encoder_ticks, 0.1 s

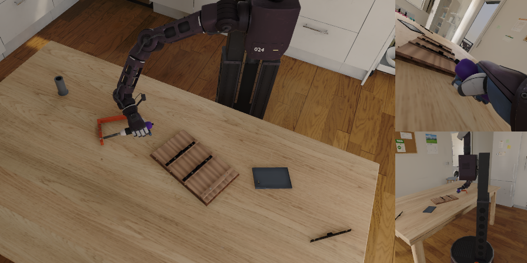R joints -19 67 -33 53 10 59 54, 277 -460 22, 29 36 -89, 85 32 41, 0, tips 30 51 88, 16 30 65, 4 27 62, -7 23 59, -18 24 55. Torso joints 733. Base. Camera 1171 -317 1208, -62 5 -79, 1 100 6
1834,2808,1677,2656,2162,2716,2665,0,30,51,88,16,30,65,4,27,62,-7,23,59,-18,24,55,733,0,0,2048

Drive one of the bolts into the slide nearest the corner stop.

1715,2861,1747,2828,2286,2653,2643,0,28,61,82,17,38,43,5,38,44,-8,34,42,-18,34,40,733,0,0,2048
